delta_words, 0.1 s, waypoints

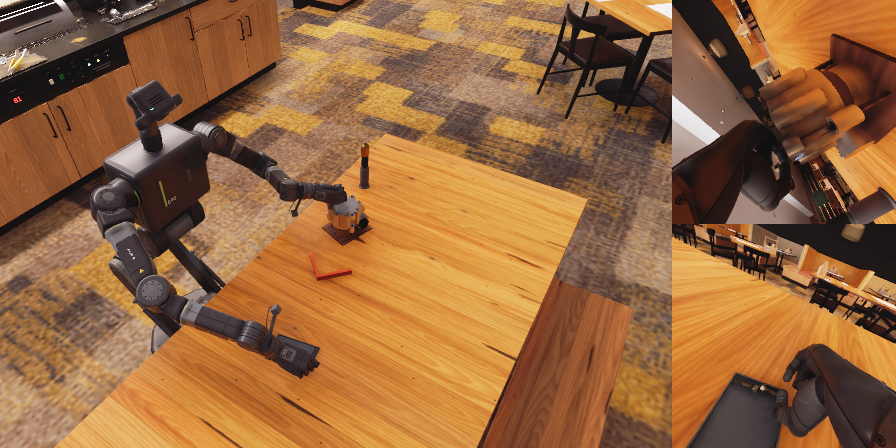R -116 1355 849, 23 94 25, 89 -10 -44, 4, tips 18 33 106, 18 61 108, 6 44 74, -10 40 67, -21 39 60. L 6 1224 1524, 64 24 73, -74 -3 67, 0, tips 18 -37 106, 19 -52 108, 6 -45 63, -10 -43 56, -22 -42 51. Base. Camera 1383, -1 67 74, 100 2 0

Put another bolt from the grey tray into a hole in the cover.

R right 0 tipaway 0 open 1t499500501i500500500m500499499r500500500l501500500 L left 1 down 4 near 1 tipaway 1 tipright 1 open 1t500496498i501504497m500500500r500500500l500500500 B500501500
